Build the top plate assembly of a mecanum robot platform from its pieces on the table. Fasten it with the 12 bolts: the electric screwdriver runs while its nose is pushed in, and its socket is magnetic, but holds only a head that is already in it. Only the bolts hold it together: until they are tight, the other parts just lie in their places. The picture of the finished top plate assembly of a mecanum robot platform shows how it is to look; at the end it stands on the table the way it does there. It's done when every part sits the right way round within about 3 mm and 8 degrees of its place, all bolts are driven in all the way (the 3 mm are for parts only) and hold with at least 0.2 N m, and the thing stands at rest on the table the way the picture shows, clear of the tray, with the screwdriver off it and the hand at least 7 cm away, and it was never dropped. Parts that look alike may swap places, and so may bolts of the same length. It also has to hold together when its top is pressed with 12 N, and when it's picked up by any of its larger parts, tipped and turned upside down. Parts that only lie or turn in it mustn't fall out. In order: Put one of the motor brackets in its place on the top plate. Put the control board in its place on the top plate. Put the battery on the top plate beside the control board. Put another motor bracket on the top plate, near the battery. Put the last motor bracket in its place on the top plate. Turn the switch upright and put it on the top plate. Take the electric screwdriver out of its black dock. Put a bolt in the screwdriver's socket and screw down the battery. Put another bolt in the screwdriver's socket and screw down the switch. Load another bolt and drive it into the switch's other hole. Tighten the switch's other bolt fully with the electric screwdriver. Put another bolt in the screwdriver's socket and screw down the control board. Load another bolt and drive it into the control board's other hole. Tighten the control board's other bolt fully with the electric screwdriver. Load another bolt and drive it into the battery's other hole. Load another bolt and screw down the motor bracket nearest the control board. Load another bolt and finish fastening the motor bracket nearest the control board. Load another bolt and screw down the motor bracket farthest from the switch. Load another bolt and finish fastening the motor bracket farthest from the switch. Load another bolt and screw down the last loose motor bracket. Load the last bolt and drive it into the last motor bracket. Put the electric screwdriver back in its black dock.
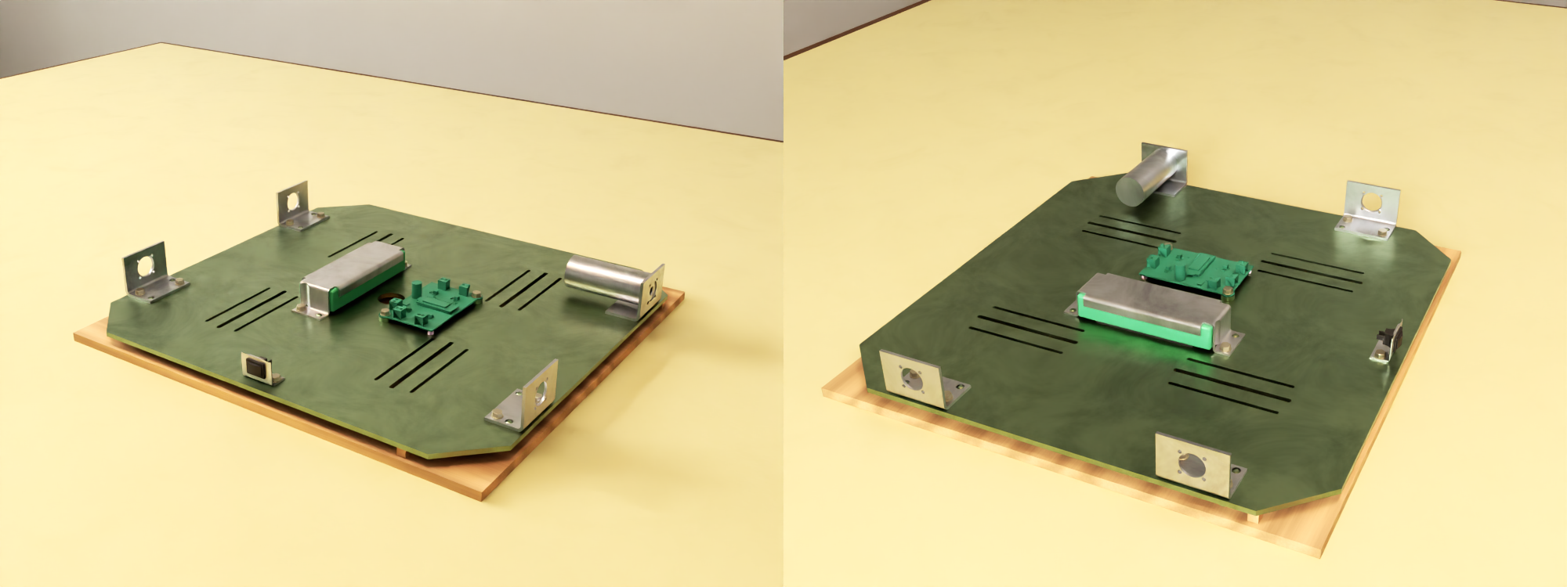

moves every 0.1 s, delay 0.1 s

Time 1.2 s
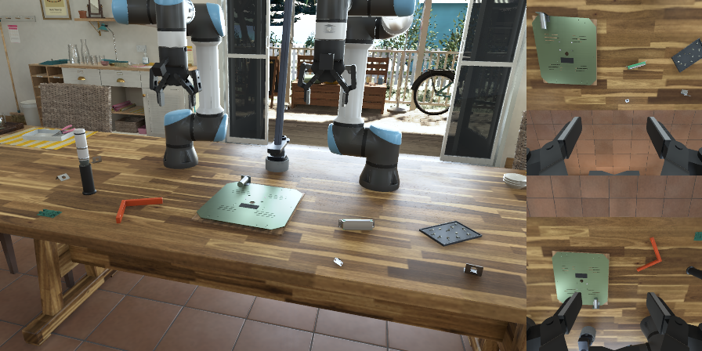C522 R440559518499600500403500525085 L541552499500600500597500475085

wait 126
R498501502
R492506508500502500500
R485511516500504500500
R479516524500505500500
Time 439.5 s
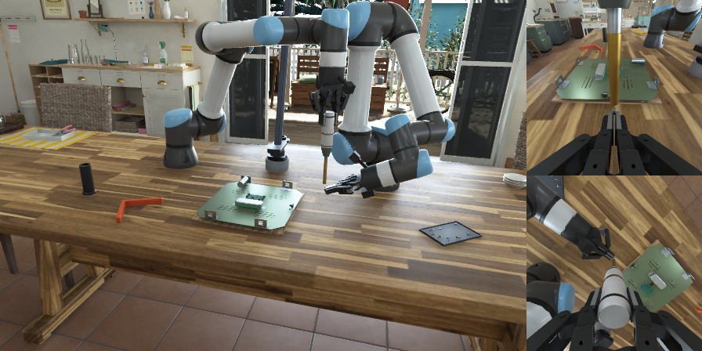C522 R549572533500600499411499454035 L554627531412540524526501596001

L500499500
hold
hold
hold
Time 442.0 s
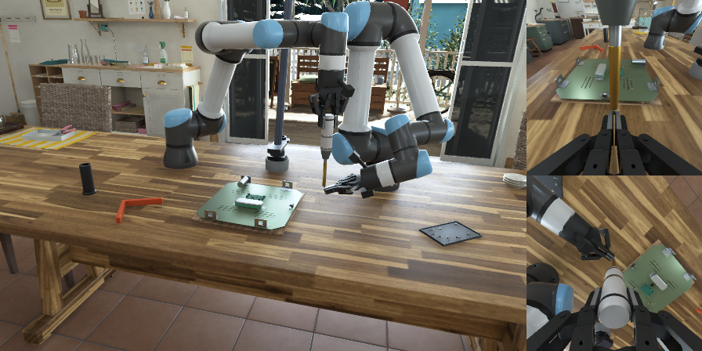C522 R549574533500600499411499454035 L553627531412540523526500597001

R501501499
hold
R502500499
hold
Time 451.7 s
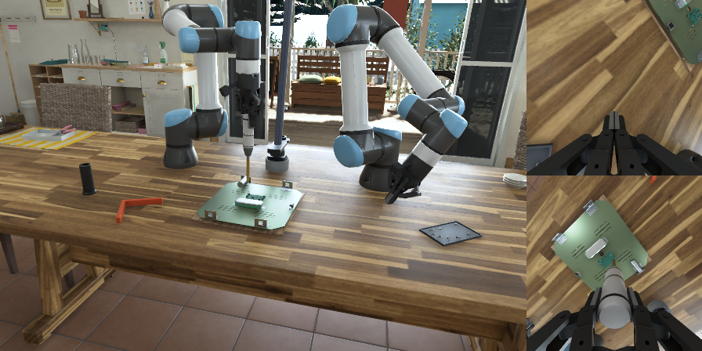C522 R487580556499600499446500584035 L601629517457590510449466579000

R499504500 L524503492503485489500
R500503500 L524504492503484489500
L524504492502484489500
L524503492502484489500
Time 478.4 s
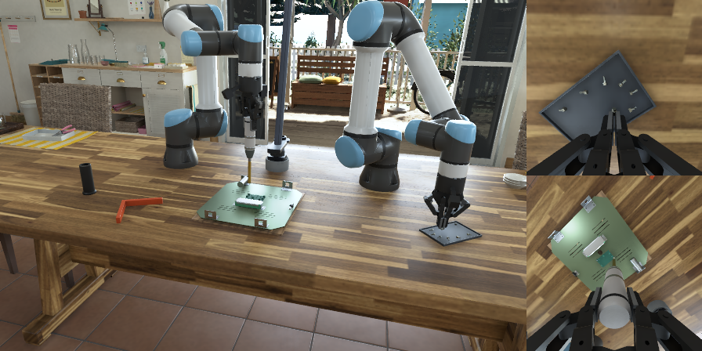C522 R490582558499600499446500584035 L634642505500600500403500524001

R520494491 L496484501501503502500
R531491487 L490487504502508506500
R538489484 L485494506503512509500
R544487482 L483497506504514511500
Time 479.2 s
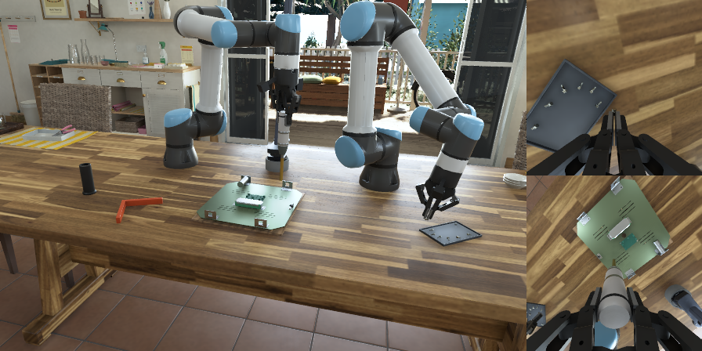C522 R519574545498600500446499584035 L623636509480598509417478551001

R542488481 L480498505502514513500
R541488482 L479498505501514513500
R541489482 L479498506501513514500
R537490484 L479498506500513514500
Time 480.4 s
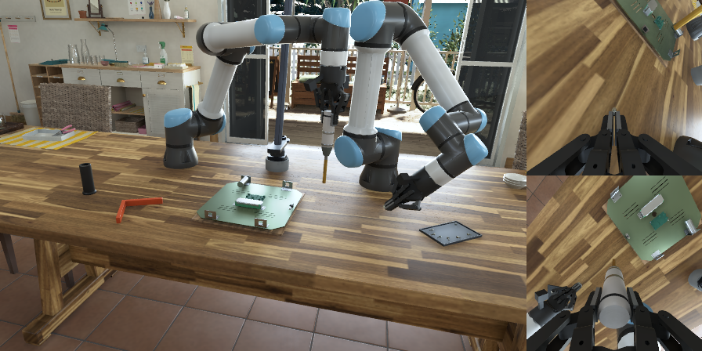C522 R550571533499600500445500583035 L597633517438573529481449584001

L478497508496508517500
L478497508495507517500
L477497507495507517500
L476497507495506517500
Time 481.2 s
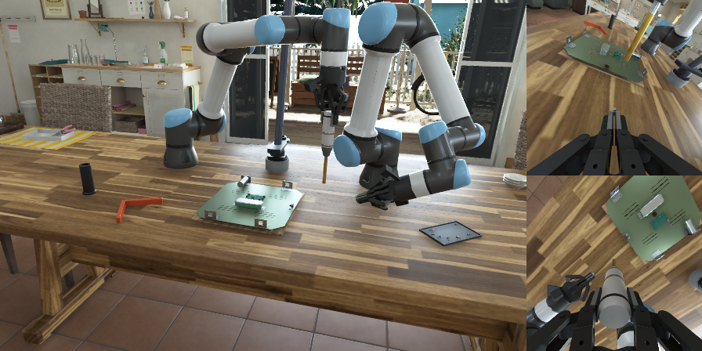C522 R550571533499600500445500583035 L575630524415539535522467592001

L473498510492501517500
L473498509492499517500
L472497509492498517500
L474497509492498515500
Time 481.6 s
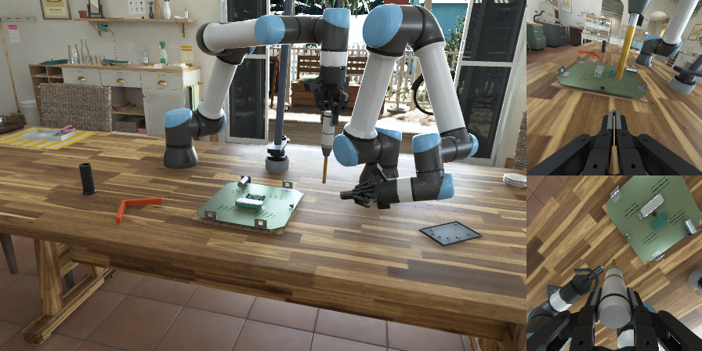C522 R550571533499600500445500583035 L564629528408523532529482594001

L477497508493497513500
L482498507495497510500
L487499504496498507500
L492499502497498504500
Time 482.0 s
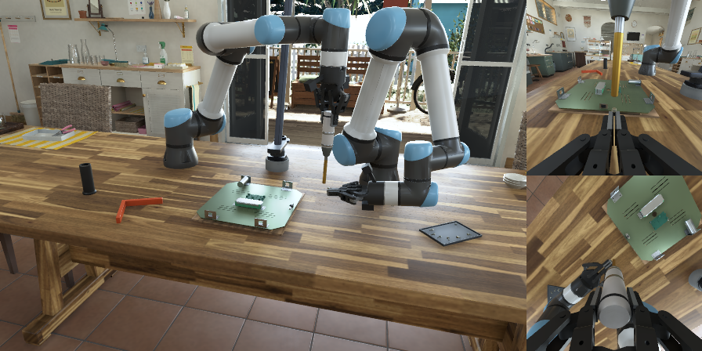C522 R550571533499600500445500583035 L555628531404510527527496596001

L494499502498499503500
hold
L498500501500500501500
hold
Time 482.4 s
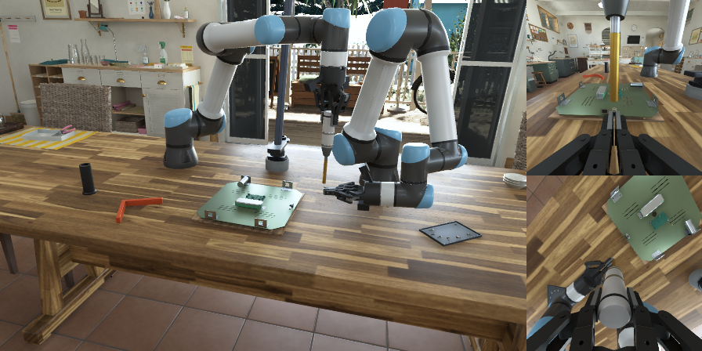C522 R550571533499600500445500583035 L553628531404507526526500597001

hold
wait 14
R499501500
R499503500
R499504500
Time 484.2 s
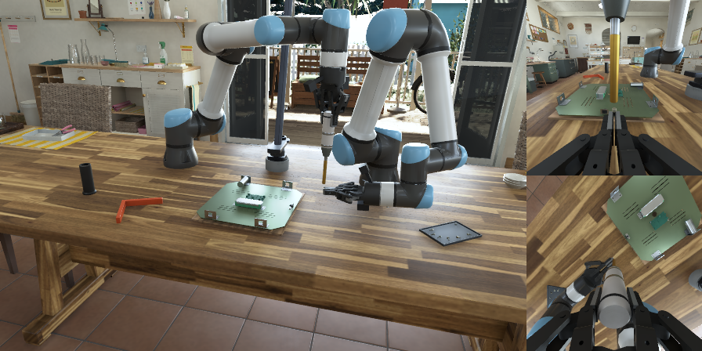C522 R550572533499600500445500583035 L552628531404506526526500597001

R499503501
R499503501
R500502501
R501501500
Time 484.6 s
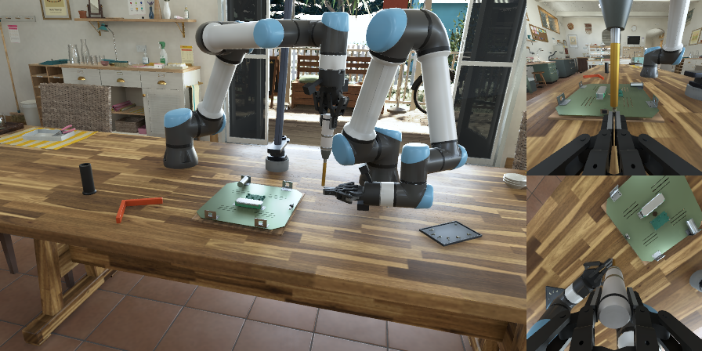C522 R549574533499600500445500583035 L552628531404506526526500597001

R501500500
R501501499
hold
R502501499
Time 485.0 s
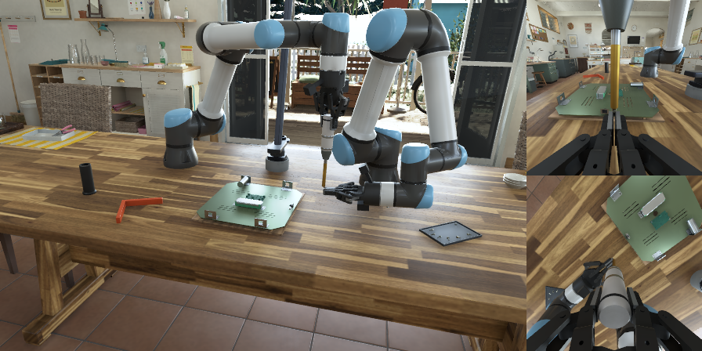C522 R550574533499600500445500583035 L552628531404507526526500597001

L500499500
R502501500
R501500500
L500499500
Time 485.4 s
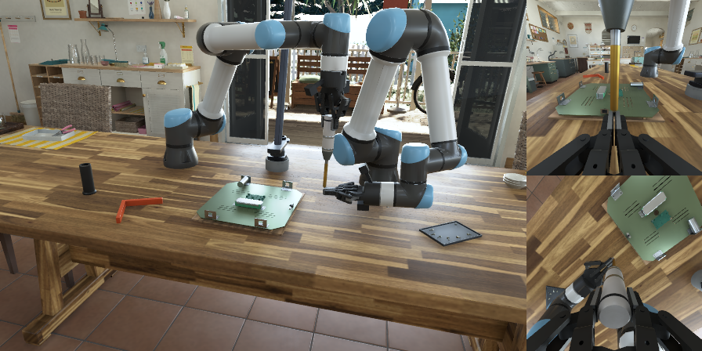C522 R551574533499600500445500583035 L552628531404507526526500597001

hold
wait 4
R500500500500496500500
R500499500500491500500
R500499500500486500500
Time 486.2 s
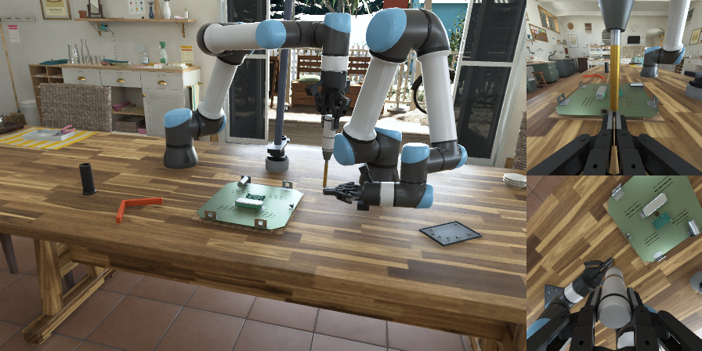C522 R551574532499600500441500581035 L552628531404507526526500597001

R500500500500483500500
R500499500500482500500
R500499500500481500500
R500499501500481499500
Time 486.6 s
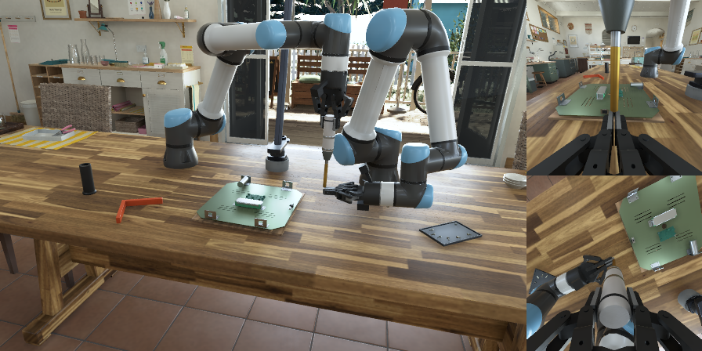C522 R551574533499600500423499564035 L552628531404506526526500597001

R499499501500481499500
R500498500500482500500
R500499500500482500500
R500499500500482500500
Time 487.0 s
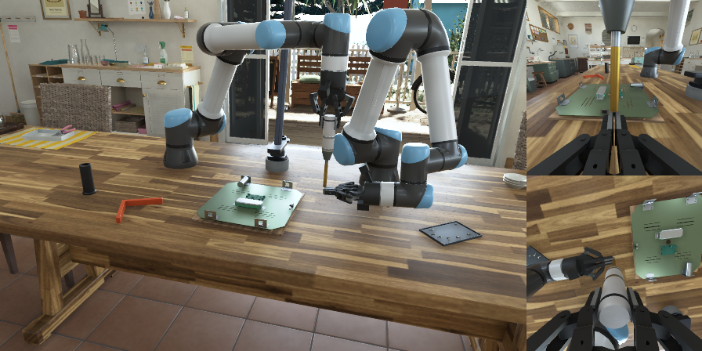C522 R550574533499600499408499540035 L552628531404506526526500597001

R500498500500481499500
R500499500500481500500
R500499500500481499500
R499499500500482499500
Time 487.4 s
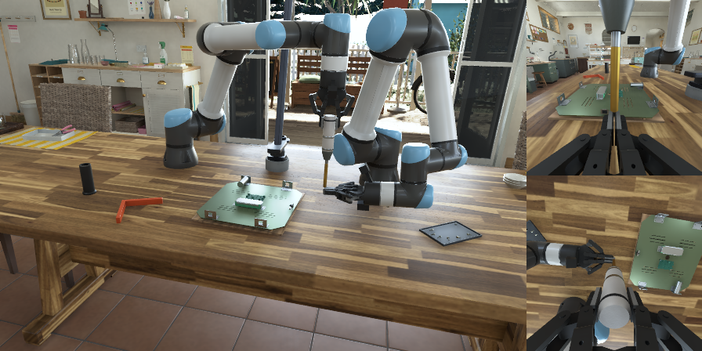C522 R550574533499600499401499512035 L553628531404506526526500597001

R499498500500482499500
R500498501500481500500 L500499500499500498500
R500499500500482500500 L501499499499500496500
R499499500500482500500 L501499499499500495500
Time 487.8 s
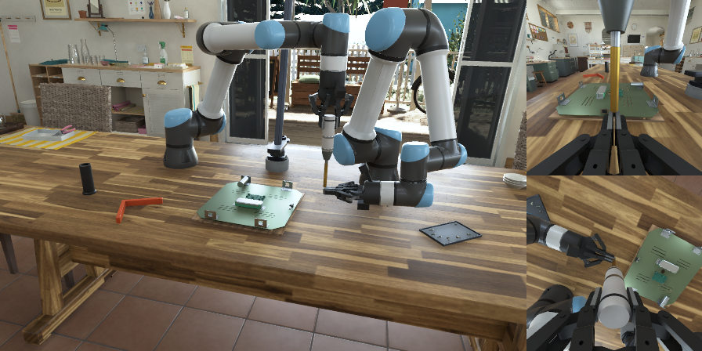C522 R550574533499600499401499484035 L553627531404508526526500597001

R499499500501482500500 L501500499498500494500
R499500500501484500500 L501500500498500493500
R499500501501487500500 L501499500498500493500
R499499501501490500500 L500499500498500494500
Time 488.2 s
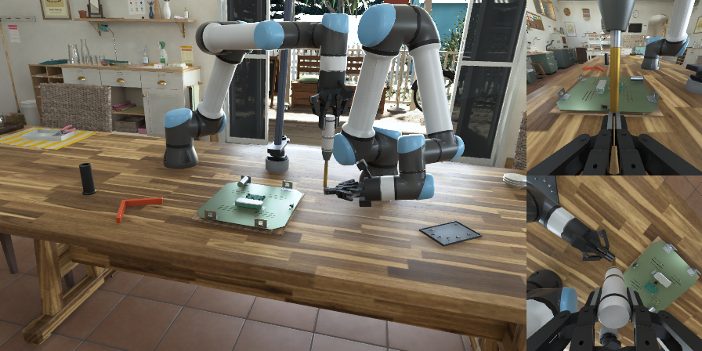C522 R550575533500600499408500460035 L553627531405518526526500597001

R499499500500494501500 L501499499499500496500
hold
R499500500501499501500
hold
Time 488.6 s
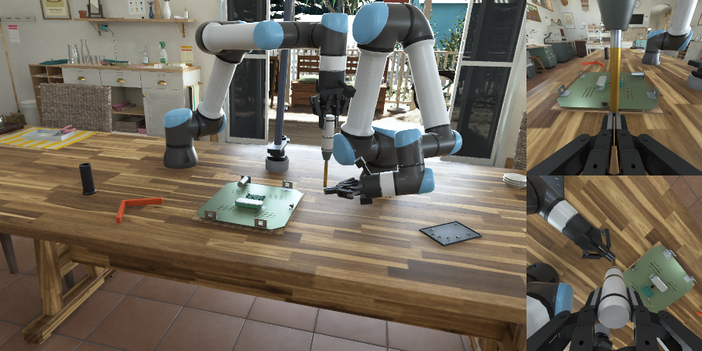C522 R549574533500600499412500453035 L553627531406523525526500597001

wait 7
R500499501
hold
hold
hold
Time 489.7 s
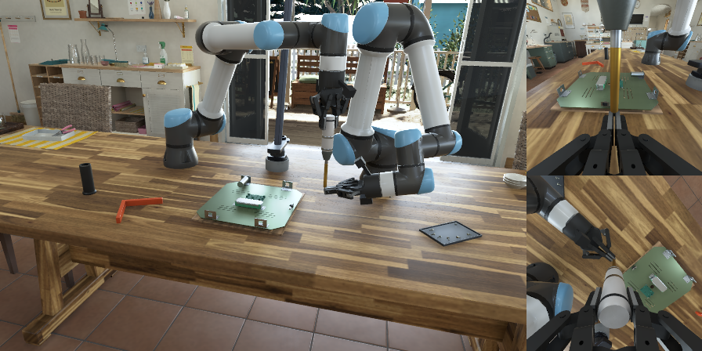C522 R550574533500600498412499452035 L553627531406523525526500597001

hold
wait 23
L500500500499500499514
L500500500499500499512
L500500500500500500500
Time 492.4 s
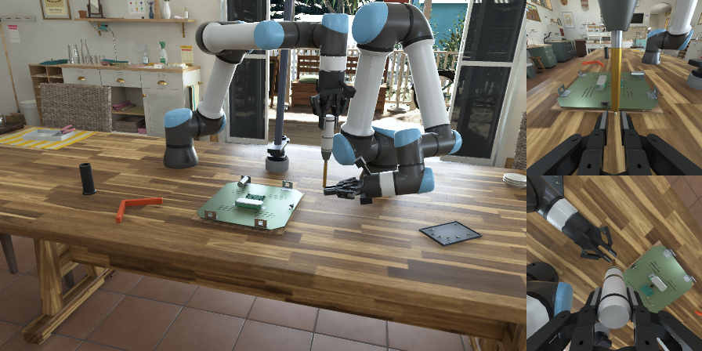C522 R549575533499600499412499452035 L553627531406524525526500597020

hold
hold
hold
R500497500 L501500500
R500493500 L504499499
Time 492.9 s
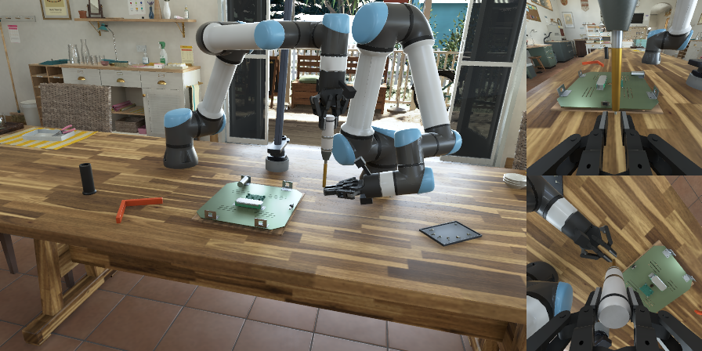C522 R549574533499600499412499452035 L553627531406524525526500597018

R493492501 L511498497500500499482
R480494503 L522498493499501497500
R468498506 L532500489498502493500
R460502509 L541502486497503488500
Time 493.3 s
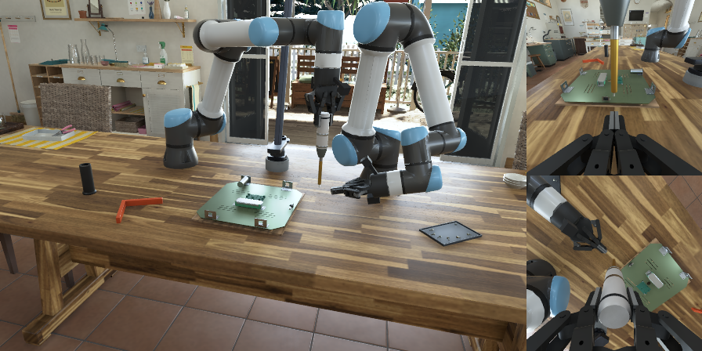C522 R542572534500600499412499452035 L562626528408529526527500596000

R457506511 L546503485497503484500
R453507510 L549504483497503483500
R454507510 L548505484497502482500
R454508511 L548504485497501481500
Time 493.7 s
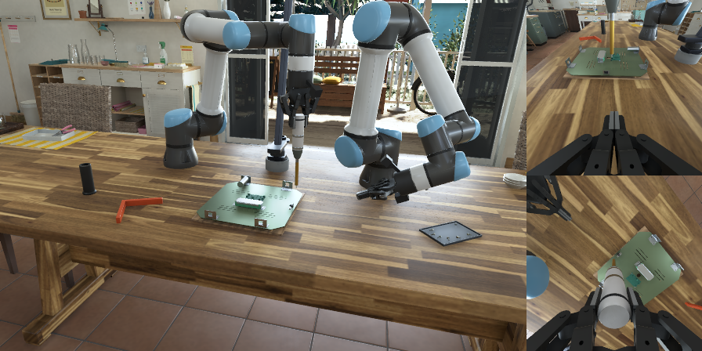C522 R525576538500600499412499452035 L580628523416548527529498596000

R458508510 L546503486498500481500
R461506507 L545504485498499481500
R468505506 L544504484497498481500
R478504504 L543503482497496481500
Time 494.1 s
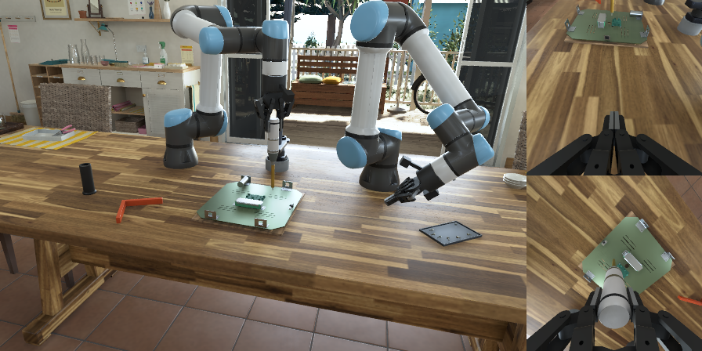C522 R507579542500600499412500452035 L600629516432569524527494596000

R487504503 L541503483497495481500
R495504502 L541503484497495481500
R499504501 L540503485497495482500
R500503500 L538503486497494482500
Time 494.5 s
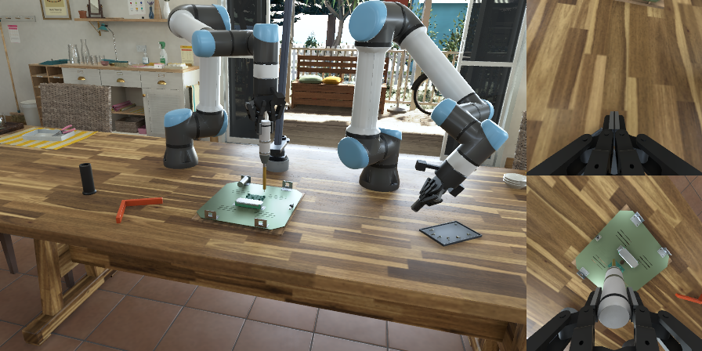C522 R502582543499600499412499452035 L618630510451586516518491598000

R500502500 L538503486497493482500
L539503486497492482500
L539503487497491482500
L538502488496491483500
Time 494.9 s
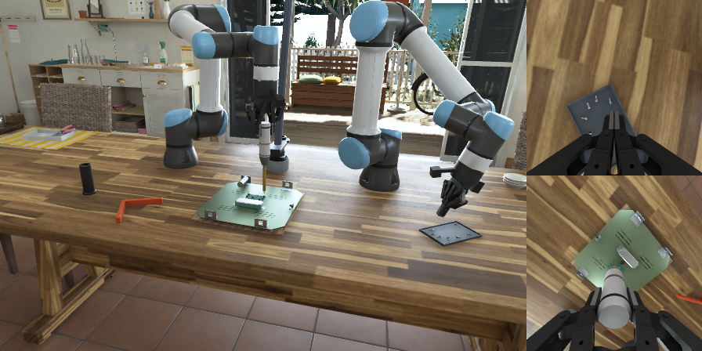C522 R502583543499600499412499452035 L635632504472596509505492600000

L536502488496491484500
L532502489496492485500
L526503491497493487500
L519504493498495491500
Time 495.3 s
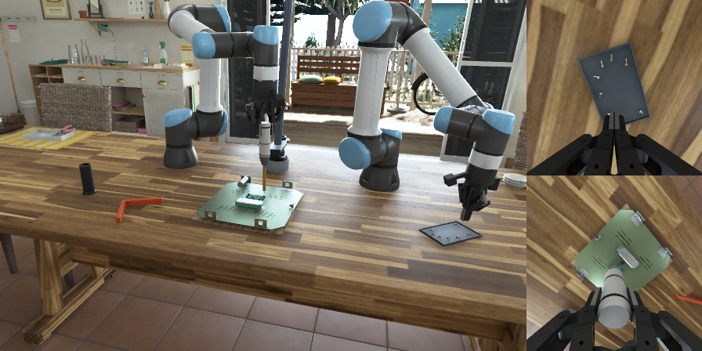C522 R502583543499600499412499452035 L650632500493600502491497600000

L511505496498497494500
L504507498
L500506500
L500505500
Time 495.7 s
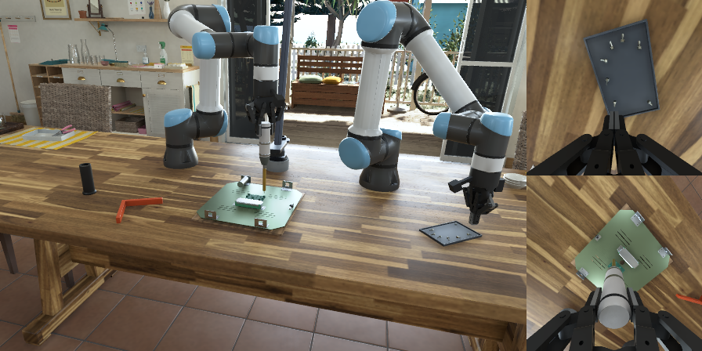C522 R502583543499600499412499452035 L654635498500600500487500599000

L500503500
hold
hold
hold
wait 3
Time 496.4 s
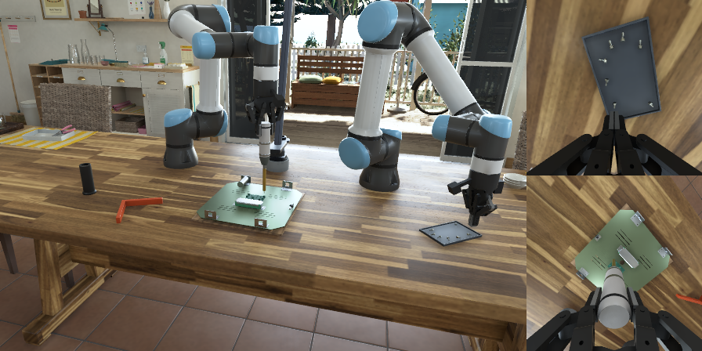C522 R502583543499600499412499452035 L654636498500600500487500599000

hold
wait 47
L500501500
L500505500
L500510500
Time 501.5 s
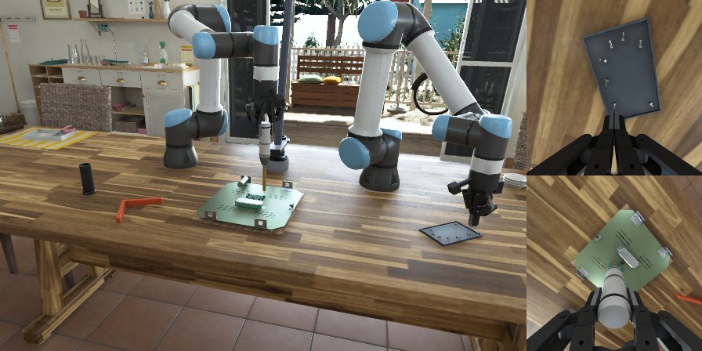C522 R502583543499600499412499452035 L654636498500600500487500599000

L500511500
L500510500
L501507501
L501505501
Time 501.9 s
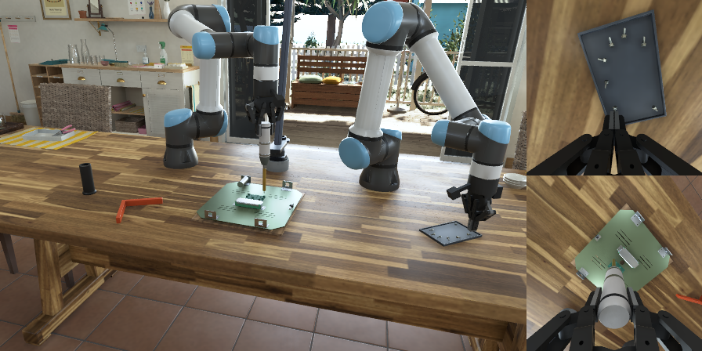C522 R502583543499600499412499452035 L654640498500600500487500599000

L500504500
L499504500
hold
L500501500
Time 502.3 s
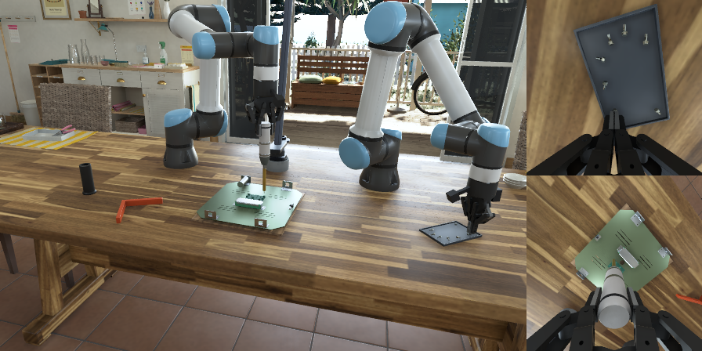C522 R502583543499600499412499452035 L654642498500600500487500599000

hold
hold
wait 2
L498501501
L497501502
